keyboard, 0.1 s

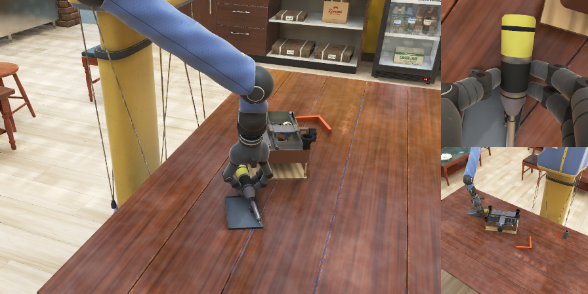R 82 709 1057, -1 96 28, 97 -6 22, 31, tips 0 -27 177, 15 27 178, -15 26 178. Base. Camera 757, 0 48 87, 100 -1 0

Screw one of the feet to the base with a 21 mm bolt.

> d1 s1 k1 j2 x15
